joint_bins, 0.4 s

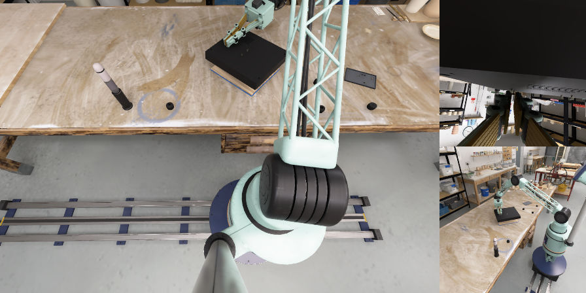R joints 33 63 74 42 108 29, 737 -208 126, -26 93 -26, -97 -26 2, 6. Torso joints 6. Base. Head -26 65. Camera 34 183 653, 38 -19 -91, -44 -90 0

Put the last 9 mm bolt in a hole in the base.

128 128 128 128 128 128 28 128 128 128 128 128 128
